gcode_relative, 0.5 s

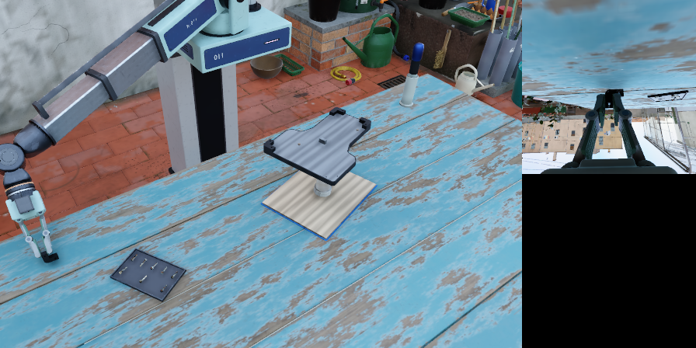R 470 -739 38, 74 -4 -67, 6 100 0, 12. Base. Camera 1348 -706 878, -63 42 -65, 55 83 0

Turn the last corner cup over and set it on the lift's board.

G91 G1 X-0.1 Y-0.7 Z-8.5 A0.0 B-1.3 C-0.3 S0.0
